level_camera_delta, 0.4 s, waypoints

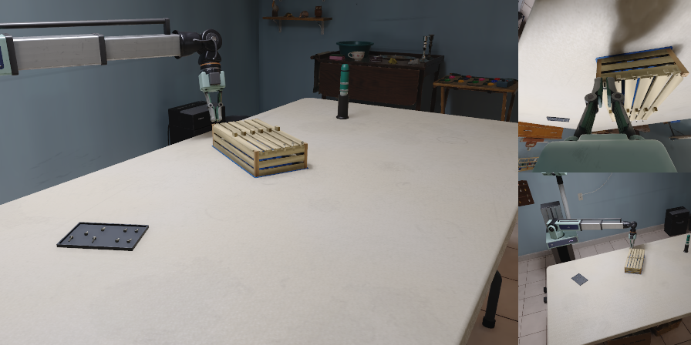R -136 359 1468, 10 94 -33, 95 1 31, 6. Base. Camera 449, 0 35 94, 100 1 0

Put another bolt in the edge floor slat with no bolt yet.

R500504500500500500495 B500500500
